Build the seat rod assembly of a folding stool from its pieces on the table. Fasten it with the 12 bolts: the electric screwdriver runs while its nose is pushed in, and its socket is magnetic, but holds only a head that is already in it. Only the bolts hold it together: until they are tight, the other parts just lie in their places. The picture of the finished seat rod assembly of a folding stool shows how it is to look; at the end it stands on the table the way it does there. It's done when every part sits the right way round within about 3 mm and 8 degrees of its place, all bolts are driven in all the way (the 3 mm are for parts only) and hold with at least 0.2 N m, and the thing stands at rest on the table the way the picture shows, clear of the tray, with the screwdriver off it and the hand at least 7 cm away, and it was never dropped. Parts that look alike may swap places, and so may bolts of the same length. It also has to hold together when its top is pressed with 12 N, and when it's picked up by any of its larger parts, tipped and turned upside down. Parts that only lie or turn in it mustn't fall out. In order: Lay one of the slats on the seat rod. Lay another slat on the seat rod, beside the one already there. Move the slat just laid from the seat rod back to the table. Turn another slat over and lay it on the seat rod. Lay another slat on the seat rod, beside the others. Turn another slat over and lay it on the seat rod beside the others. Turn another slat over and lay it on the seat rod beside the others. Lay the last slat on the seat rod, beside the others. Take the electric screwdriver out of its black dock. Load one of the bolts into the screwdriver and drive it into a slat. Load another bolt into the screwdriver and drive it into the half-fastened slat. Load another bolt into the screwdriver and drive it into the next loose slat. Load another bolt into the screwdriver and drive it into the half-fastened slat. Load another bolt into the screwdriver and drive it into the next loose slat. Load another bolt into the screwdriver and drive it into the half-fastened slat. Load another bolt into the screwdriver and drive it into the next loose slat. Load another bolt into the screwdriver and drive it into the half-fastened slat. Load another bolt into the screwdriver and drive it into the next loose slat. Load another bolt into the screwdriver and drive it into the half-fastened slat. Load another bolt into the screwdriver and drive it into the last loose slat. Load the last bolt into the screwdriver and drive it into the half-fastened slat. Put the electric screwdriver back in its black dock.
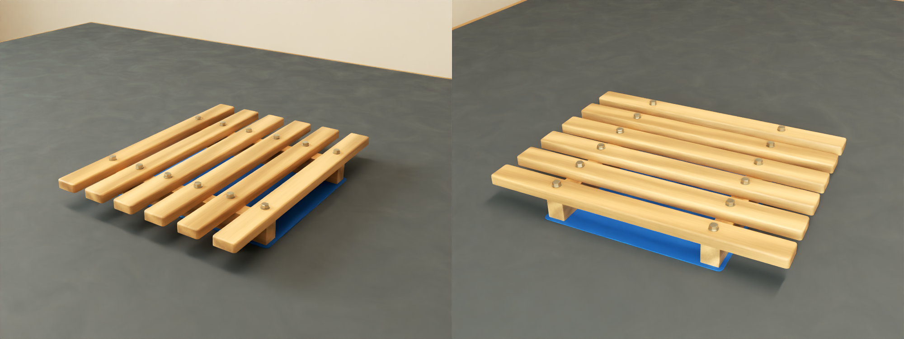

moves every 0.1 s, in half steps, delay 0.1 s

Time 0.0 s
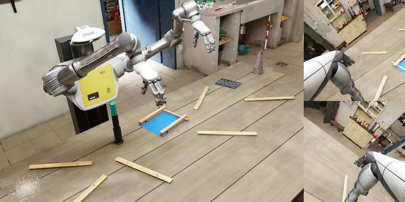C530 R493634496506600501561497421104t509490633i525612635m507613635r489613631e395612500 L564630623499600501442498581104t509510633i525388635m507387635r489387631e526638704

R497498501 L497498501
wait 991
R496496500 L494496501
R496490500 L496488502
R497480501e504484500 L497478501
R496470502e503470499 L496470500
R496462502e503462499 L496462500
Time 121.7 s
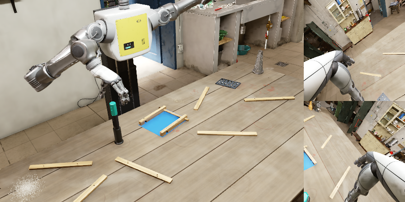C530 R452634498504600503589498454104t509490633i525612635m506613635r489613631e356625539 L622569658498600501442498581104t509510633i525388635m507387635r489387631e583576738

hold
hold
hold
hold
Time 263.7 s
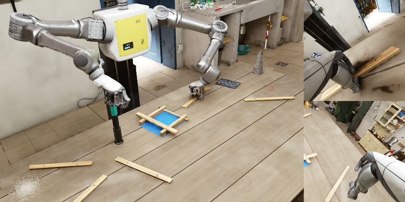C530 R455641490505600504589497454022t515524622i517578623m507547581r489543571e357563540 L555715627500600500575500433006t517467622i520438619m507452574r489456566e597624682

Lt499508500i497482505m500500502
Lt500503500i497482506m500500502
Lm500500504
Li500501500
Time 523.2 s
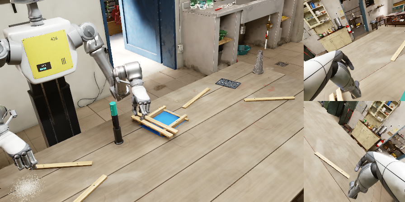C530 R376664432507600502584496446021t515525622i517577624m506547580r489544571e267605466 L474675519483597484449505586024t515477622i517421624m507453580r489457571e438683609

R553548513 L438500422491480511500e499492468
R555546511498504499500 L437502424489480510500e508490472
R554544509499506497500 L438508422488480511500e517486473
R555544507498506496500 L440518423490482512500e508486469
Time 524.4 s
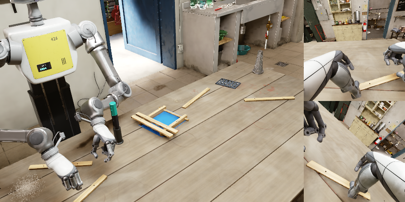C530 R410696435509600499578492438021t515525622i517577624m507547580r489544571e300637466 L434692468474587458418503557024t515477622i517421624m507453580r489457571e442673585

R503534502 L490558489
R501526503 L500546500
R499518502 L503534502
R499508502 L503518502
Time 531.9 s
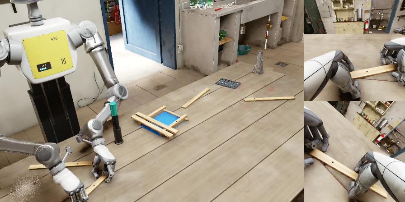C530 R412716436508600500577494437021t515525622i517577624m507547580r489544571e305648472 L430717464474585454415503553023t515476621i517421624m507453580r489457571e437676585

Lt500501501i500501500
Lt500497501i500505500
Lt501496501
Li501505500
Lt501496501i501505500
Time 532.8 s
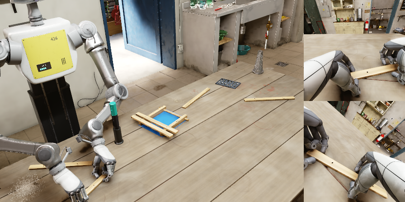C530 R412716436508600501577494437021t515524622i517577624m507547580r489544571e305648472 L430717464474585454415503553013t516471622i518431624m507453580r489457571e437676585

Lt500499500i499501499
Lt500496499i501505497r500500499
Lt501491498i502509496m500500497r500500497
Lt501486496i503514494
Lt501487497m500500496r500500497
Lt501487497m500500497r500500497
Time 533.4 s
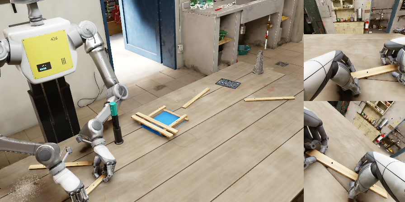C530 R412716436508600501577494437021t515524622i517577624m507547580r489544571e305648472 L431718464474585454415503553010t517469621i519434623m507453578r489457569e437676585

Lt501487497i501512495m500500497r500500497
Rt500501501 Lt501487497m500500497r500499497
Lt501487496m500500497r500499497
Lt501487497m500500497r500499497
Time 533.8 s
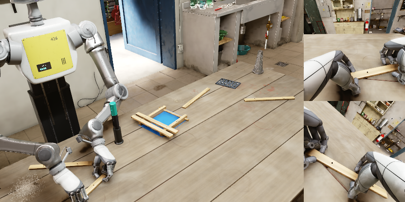C530 R412716436508600501577494437021t515524622i517577624m507547580r489544571e305648472 L431718464474585454415503553009t517469622i518434623m507453573r489456565e437676585

Lt501487497m500500497r500499497
Rt500502500 Lt501487497m500500497
Lt501487496m500499497r500499498
Lt501487496r500499499
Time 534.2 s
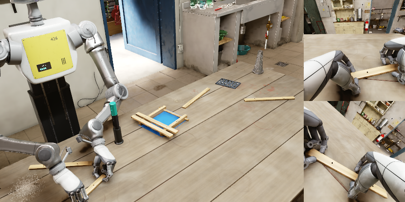C530 R412716436508600501577494437021t515525622i517577624m507547580r489544571e305648472 L431718464474585454415503553009t517469622i518434623m507453569r489455561e438676585

Lt501487496m500499499r500499499
Lt501487496
Lt501487497
Lt501487497
Rt500501500 L502498501t501487496
L502494501t501487496
L502492501t501486496
L499492502t501487496
L501494503t500487496
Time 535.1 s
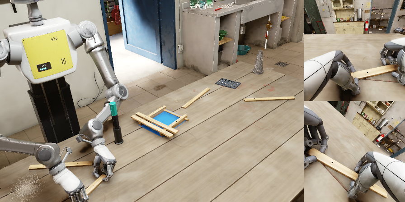C530 R412716436508600501577494437020t516525622i517576624m507547580r489544571e305648472 L431717464474585454415503553010t517469622i518434623m507452568r489454560e438676585

L501496503t500487496
Lt500487496
Rt500502501i500498500 Lt500487496
Rt501505500i501495500 Lt500487496
Lt500487496
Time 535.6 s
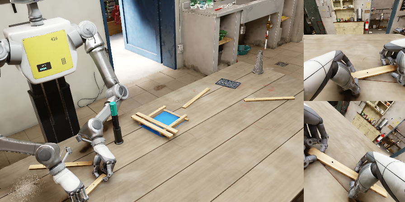C530 R412716436508600501577494437020t516525622i517576624m507547580r489544571e305648472 L431716464474585454415503553010t517469622i518434623m507452568r489454560e438676585

Rt501505500i501495500 Lt500487496
Rt501504500i501495500 Lt500487496
Rt500504500i500495500 Lt500487496
Rt501504500i500495500 Lt500487496
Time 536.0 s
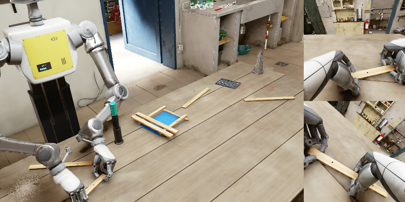C530 R412716436508600500577494437012t516531622i518571624m507547580r489544571e305648472 L431717464474585454415503553010t517469622i518434623m507452568r489454560e438676585

Rt500502500i500497499 Lt500487496
Rt500507498i501492497m500500497r500500498 Lt500486496
Rt501512496i502487494r500500497 Lt500486496
R498500503t501513496i502487494m500500496r500500497 Lt500486495
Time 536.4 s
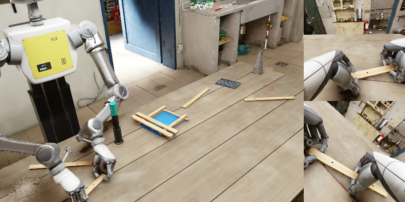C530 R412716436508600500577494437010t517532622i518569624m507547580r489544571e305648472 L431716464474585454415503553010t517469622i518434623m507452568r489454560e438676585

Rt501514496i502487494m500500497r500500497 Lt500487495
Rt501513496m500500497r500500497 Lt500487495
Rt501513496m500500497r500500497 Lt500487496
Rt501513496m500500497r500500497 Lt500486496
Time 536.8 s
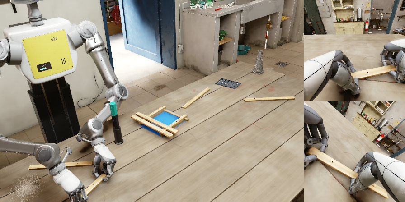C530 R412716436508600501577494437008t517533622i518568623m507547575r490544567e305648472 L431716464474585454415503553010t517469622i518434623m507452568r489454560e438676585

Rt500513496m500500497r500501497 Lt500486496
Rt500513496m500500497r500501497 Lt500486495
Rt500513496m500500497r500501497 Lt500486495
Rt500513496m500500497 Lt500486495
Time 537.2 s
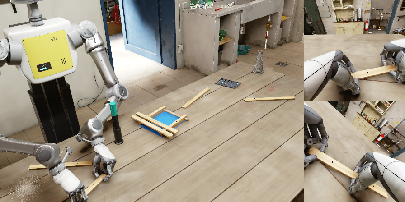C530 R412716436508600500577494437008t517533622i518568623m507547571r489544563e305648472 L431716464474585454415503553010t517469622i518434623m507452568r489454560e438676585

Rt500513496m500501498r499501498 Lt500486495
Rt500513496m500501498r499502499 Lt500486495
Rt500513496m500501499 Lt500486495
Rt500513496 Lt500486495
Rt500513496 Lt500486495
Rt500513496 Lt500486495
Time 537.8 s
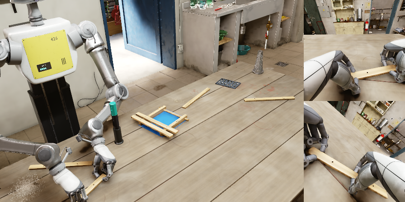C530 R412716436508600500577494437009t517533622i518568623m507548568r489547560e305648472 L431716464474585454415503553010t517469622i518434623m507452568r489454560e438676585

Rt500513496 Lt500486495
Rt500513496 Lt500486495
Rt500513496 Lt500492498i501506498
Rt500513496 Lt500499500i500501500
Rt500513496 Lt500501500i500499500
Rt500513496
Rt500513496 Lt500502500i500498500
Rt500513496 Lt500502500
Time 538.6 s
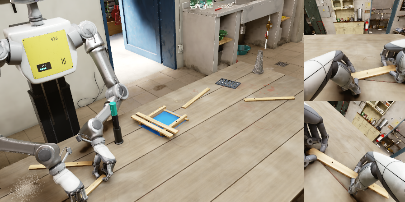C530 R412716436508600500577494437009t517533622i518568623m507548568r489547560e305648472 L431716464474585454415503553011t516469622i518433623m507452568r489454560e438676585

Rt500513496 Lt499505500i499495500
Rt500513496 Lt499508500i499490500m500501505r500502505
Rt500513496 Lm500502508r500503507
Rt500513496 Lt499504500i499494500m500501509r500503507
Rt500513496 Lt500501500m500500507r500501506
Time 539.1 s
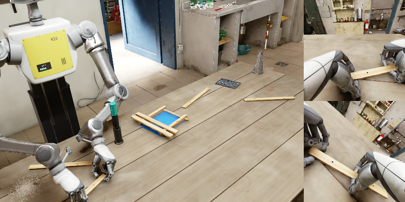C530 R412716436508600500577494437009t517533622i518568623m507548568r489547560e305648472 L431716464474585454415503553020t515475622i517426623m507452570r489455563e438676585

Rt500513496
Rt500513496 Li500499500r500499503
Rt500513496 Lm500500501
Rt500513496 L501494503m500500501r500500501
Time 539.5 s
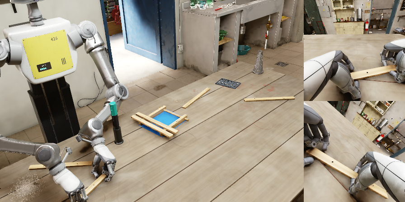C530 R412716436508600500577494437009t517533622i518568623m507548568r489547560e305648472 L431716464474585454415503553024t515477622i517422623m507453579r489456571e438676585

Rt500513496 L501484503
R501498503t500513496 L501470503
R501496503t500513496 L500454504
R501490503t499513496 L501442503e518486490
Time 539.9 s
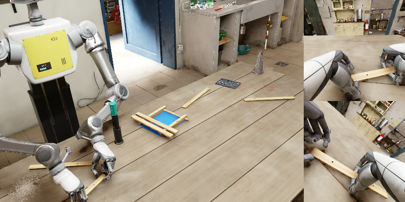C530 R412716436508600501577494437009t517533622i518568623m507548568r489547560e305648472 L431712464474585454415503553024t515478622i517421623m507453580r489457571e438675585

R502482501t499513496 L502432501
R500472500t499513496e502482489 L500426500
R499466502t499513496 L499422502
R499468502t499513496 L499430502e517480480
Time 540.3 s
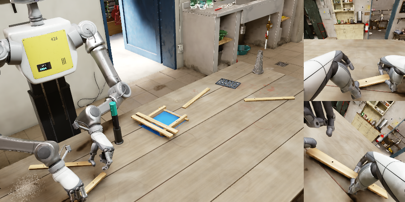C530 R412712436508600500577494437009t517533622i518568623m507548568r489547560e305646471 L431697464474585454415503553024t515478622i517421623m507453580r489457571e442672583

R501480503t499513496 L501442503
R499488502t499513496 L508446510501502498500t500499500i500501500
R501492503t499513496 L523434524502506497500t500496500i500504499m500500499r500500499
R501492503t499513496 L533420538505510496500t500493499i501507498m500500496r500500497e552470507
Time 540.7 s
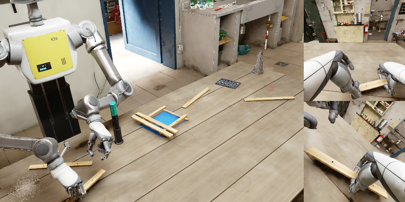C530 R412709436508600500577494437009t517533622i518568623m507548568r489547560e304644469 L432684465474585454416503554024t515477622i517422623m507453580r489457571e445669581

R500490504t499513496 L535414549506512494500t500500501i500500501m500500501r501500500
R498488503t499513496 L534412550506512494500t500502500i500497501m500500502r500500501
R499488502t499513496 L534410550506512494500e557458508
R501488503t499513496 L534412550507514493500i500499500
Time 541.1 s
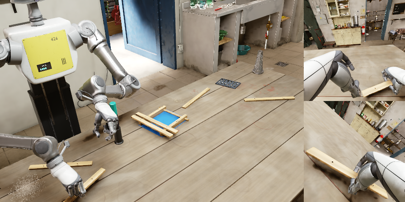C530 R412707436508600500577494437009t517533622i518568623m507548568r489547560e303643469 L439668474474587459420505560020t515475622i517424624m507453580r490457571e456663583

R501486503t499513496 L537414553507514493500
R501484503t499513496 L543420559507514493500
R499482502t499513496i502487495 L550428563507516493500
R499480502t499513496 L555440569508516491500e561452546
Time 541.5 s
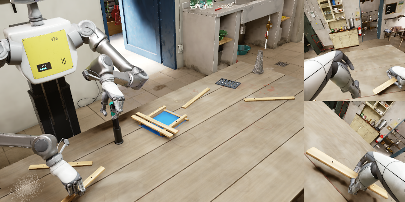C530 R412705436508600500577494437009t517533622i518568623m507548568r489547560e303642468 L447650485475590465427506568022t515476622i517422624m507453581r489457571e468654587

R499480502t499513496 L558452576509518489500
R499480502t499513496 L561466579509520489500
R499480502t499513496 L563480583509520489500
R502480501t499513496 L564490586509520489500
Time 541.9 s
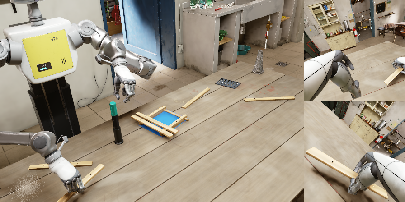C530 R411701436508600500577494437009t517533622i518568623m507548568r489547560e302640467 L462639503479594475438508578022t515476622i517423624m507453581r489457571e480645599

R502480501t499513496 L563496583511520490500
R499480502t499513496 L563502583511520490500
R499482502t499513496 L560506584509520489500
R499482502t499513496 L558514583509520489500
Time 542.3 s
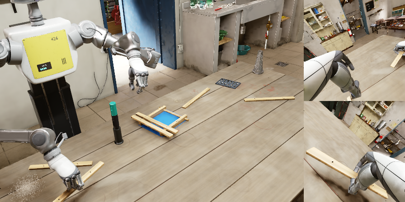C530 R412697436508600500577494437009t517533622i518568623m507548568r489547560e302638466 L474639519483597483450506586022t515476622i517423624m507453581r489457571e487639621

R499484502t499513496 L558524580509520489500
R499486502t499513496 L557538577509518489500
R499488502t499513496e504488493 L555550573508518491500
R497488501t499513496 L553560570508516491500
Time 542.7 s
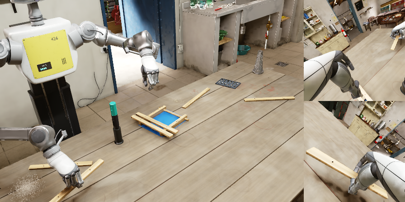C530 R412694436508600500577494437009t517533622i518568623m507548568r489547560e302637465 L489646538490599493465504594022t515476622i517423624m507453581r489457571e487635643

R497490501t499513496 L550564566508516491500
R499492502t499513496 L545564563506514490500
R499492502t499513496 L540560559505514492500
R497492501t499513496 L533550552507512493500
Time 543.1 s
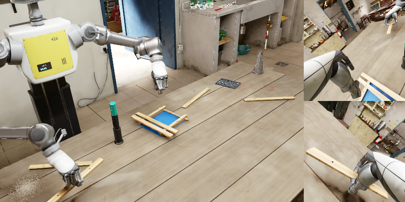C530 R412692436508600500577494437009t517533622i518568623m507548568r489547560e302635465 L501660552496600498477501597022t515476622i517423624m507453581r489457571e483633661

R497492501t499513496 L524534537506508494500
Rt498513496 L515520521502504497500
Rt498513496
R497498501t498513496
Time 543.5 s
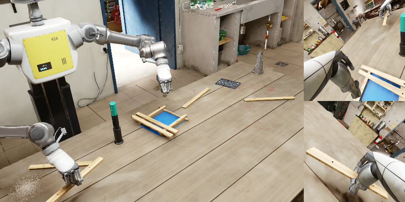C530 R412691436508600500577494437009t517533622i518568623m507548568r489547560e302634464 L506667559499600501483499598022t515476622i517423624m507453581r489457571e480632668

Rt498513496
Rt498513496 L497498501
Rt498513496
Rt498513496
Rt498513496
Rt498513496
Rt498513496
Rt498513496
Rt498513496 B499504500
Rt498513496 B496514500
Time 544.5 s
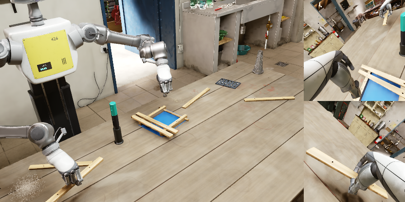C530 R412691436508600500577494437009t517533622i518568623m507548568r489547560e302634464 L506667559499600501482499598022t515476622i517423624m507453581r489457571e479632668

Rt498513496 B492528500
Rt498513496 B488541499
Rt498513496 B485550499
Rt498513496 B483555500
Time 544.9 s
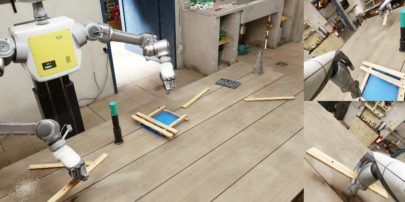C530 R418692444508600501577494437009t517533622i518568623m507548568r489547560e308634474 L512666567500600502482498598022t515476622i517423624m507453581r489457571e486632678

Rt498513496 B483557500
Rt498513496 B484555499
Rt498513496 B486548499
Rt498513496 B489537500
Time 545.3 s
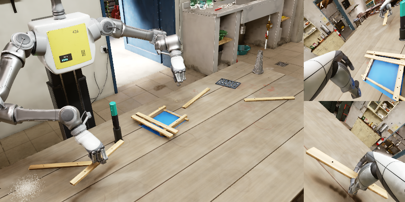C530 R433691466508600500577494436009t517533622i518568623m507548568r489547560e323634494 L528667588499600501483499598022t515476622i517423624m507453581r489457571e501632698

Rt498513496 B493525500
Rt498513496 B497512500
Rt498513496
Rt498513496
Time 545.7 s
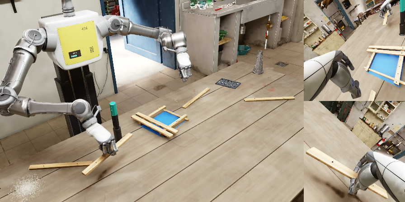C530 R440691476508600500577494436009t517533622i518568623m507548568r489547560e330634504 L535667598499600501483499599022t515476622i517423624m507453581r489457571e509632707

Rt498513496
Rt498513496
Rt498513496
Rt498513496
